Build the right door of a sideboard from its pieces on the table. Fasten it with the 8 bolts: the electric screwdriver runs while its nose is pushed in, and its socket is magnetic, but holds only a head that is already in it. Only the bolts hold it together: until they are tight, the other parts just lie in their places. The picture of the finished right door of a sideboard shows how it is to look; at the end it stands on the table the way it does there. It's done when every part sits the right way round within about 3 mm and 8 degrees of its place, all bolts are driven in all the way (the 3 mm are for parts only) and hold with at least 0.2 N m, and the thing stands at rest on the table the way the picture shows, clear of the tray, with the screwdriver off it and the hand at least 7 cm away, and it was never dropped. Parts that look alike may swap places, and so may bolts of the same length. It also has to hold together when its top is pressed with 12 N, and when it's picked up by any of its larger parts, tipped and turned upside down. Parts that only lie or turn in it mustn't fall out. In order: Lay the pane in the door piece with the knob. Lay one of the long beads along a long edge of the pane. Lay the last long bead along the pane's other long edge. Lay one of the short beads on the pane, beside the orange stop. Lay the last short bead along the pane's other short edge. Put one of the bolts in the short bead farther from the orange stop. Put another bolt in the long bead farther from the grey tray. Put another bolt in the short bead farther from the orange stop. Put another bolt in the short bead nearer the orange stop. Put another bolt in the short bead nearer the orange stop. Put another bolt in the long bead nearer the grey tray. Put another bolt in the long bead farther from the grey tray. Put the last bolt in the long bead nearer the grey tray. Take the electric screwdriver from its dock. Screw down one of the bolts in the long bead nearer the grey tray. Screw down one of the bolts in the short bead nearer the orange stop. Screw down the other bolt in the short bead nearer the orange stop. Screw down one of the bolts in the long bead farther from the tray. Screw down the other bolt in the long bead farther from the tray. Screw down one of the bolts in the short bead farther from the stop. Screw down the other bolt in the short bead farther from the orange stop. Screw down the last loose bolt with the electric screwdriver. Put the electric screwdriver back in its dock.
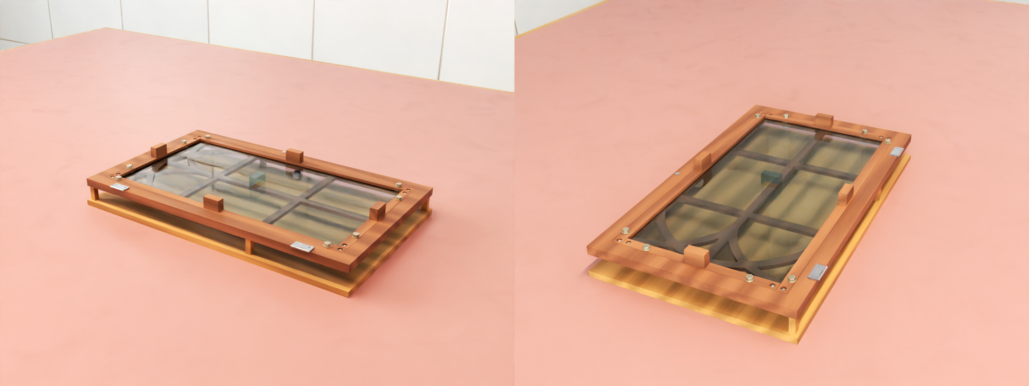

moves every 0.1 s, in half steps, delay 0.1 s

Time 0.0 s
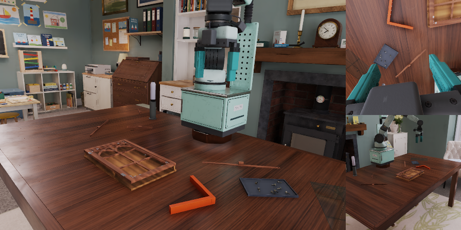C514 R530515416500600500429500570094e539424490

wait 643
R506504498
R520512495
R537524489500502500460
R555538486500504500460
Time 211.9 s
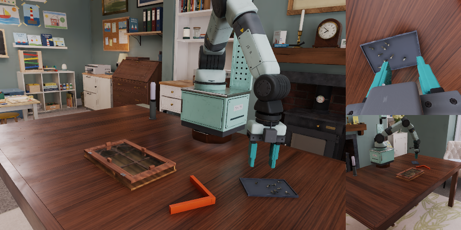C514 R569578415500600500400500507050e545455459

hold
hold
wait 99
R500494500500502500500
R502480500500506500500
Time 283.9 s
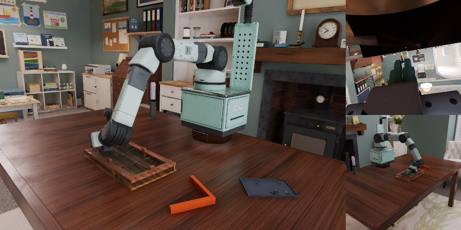C514 R429584470447540575419501442006e487495468

hold
R500500500
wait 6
R500504500
R498506500
R498506500
R500504498
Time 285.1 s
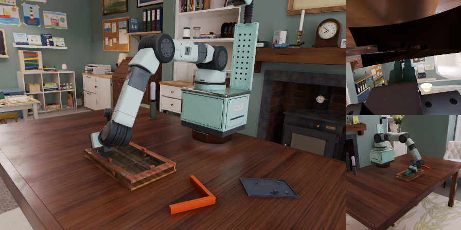C514 R429585470447540575419501442006e487496468

R500504500
R500504500
R500504500
R500504500
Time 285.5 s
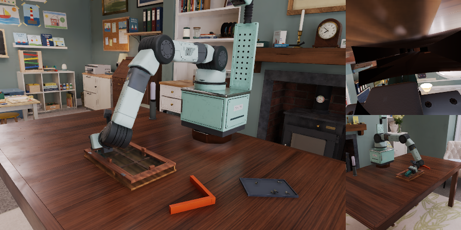C514 R429586470447540575419501442006e487497468

hold
R500500500
hold
hold
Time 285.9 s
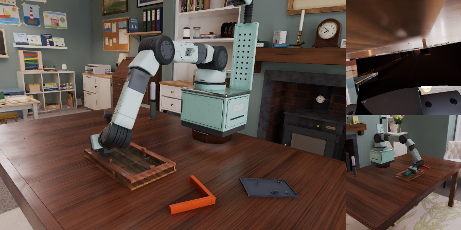C514 R429586470447540575419501442006e487497468

hold
hold
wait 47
R500500500500500500515
R500500500500500500505
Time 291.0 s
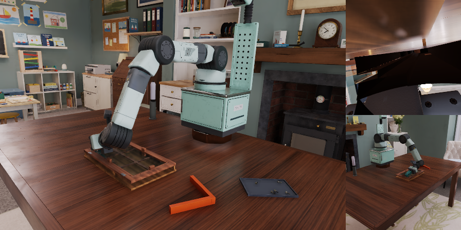C514 R429586470447540575419501442006e487497468

hold
hold
hold
hold
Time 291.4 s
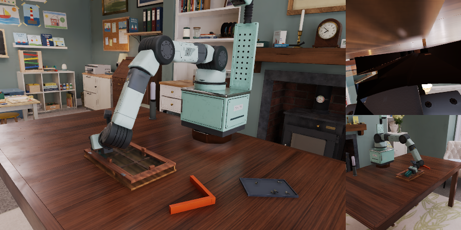C514 R429586470447540575419501442011e487497468

hold
R502488500
R506470498498500500500
R527462488494498496500
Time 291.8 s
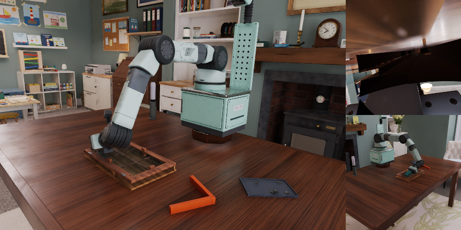C514 R429585470447540575419501442011e487496468

R556466476491496493500
R580478466485492487500e520430501
R589490461477490482500
R591498459474486478500
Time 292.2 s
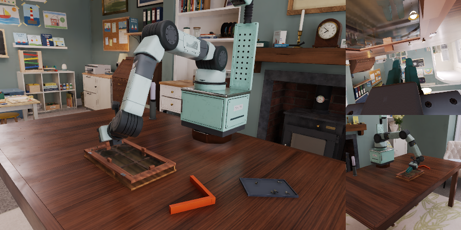C514 R439579466447548570421501439011e490483467

R591502459474484478500
R589504461474482478500
R591504459474482474507
R589504459476482474500
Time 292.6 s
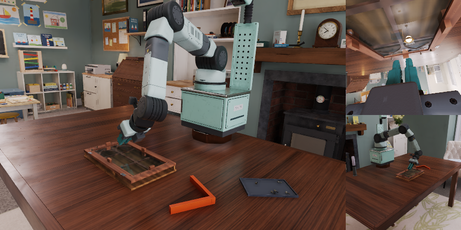C514 R459579457449568552429500430011e495469469

R589502461478482474500e505462520
R592502463478482472500
R592504465478482472500
R592504465480482471500
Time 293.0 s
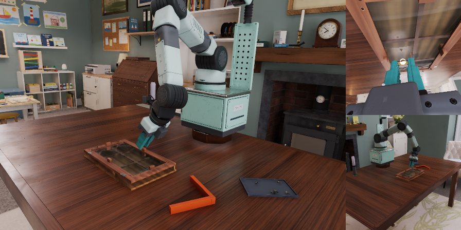C514 R478579449458584533439500421018e497460473

R592504467482482469500
R592502467482482469500
R592504469484482469500e489494513
R594504471484482469500
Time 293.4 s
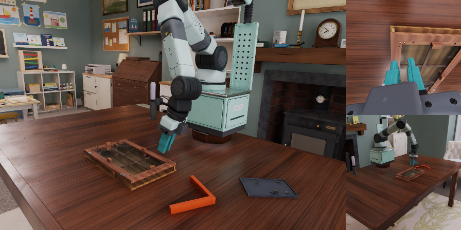C514 R497580442474595515450500413018e498456475

R594504473486482469500
R598504475488482471500
R604504474490480477500
R610504474495478484500e524518470
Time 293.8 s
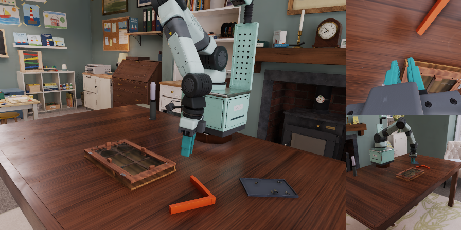C514 R517580436493600503462500407018e496456476

R610502474498478494500
R611502478500478498500
R613504480500478500500
R611504482500480500500e559522456
